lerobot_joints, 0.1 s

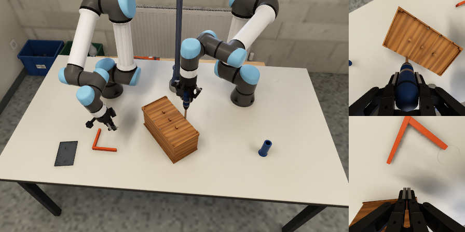R joints -9 -5 127 112 78 51, 441 -298 132, -11 23 -97, -88 -48 -1, 2. L joints 32 -6 101 96 90 10, 369 70 313, 2 -1 -100, -38 -93 0, 34. Camera 1195 72 1197, -62 -5 -78, -8 100 0
{"right_j1.pos": -9.4, "right_j2.pos": -5.3, "right_j3.pos": 127.0, "right_j4.pos": 112.4, "right_j5.pos": 78.1, "right_j6.pos": 50.9, "right_grip.pos": 2, "left_j1.pos": 31.9, "left_j2.pos": -6.3, "left_j3.pos": 101.3, "left_j4.pos": 95.9, "left_j5.pos": 90.2, "left_j6.pos": 9.7, "left_grip.pos": 39}

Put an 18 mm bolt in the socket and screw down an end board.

{"right_j1.pos": -7.2, "right_j2.pos": -5.0, "right_j3.pos": 124.9, "right_j4.pos": 107.4, "right_j5.pos": 72.9, "right_j6.pos": 52.8, "right_grip.pos": 0, "left_j1.pos": 31.9, "left_j2.pos": -6.3, "left_j3.pos": 101.7, "left_j4.pos": 96.3, "left_j5.pos": 90.2, "left_j6.pos": 9.7, "left_grip.pos": 28}
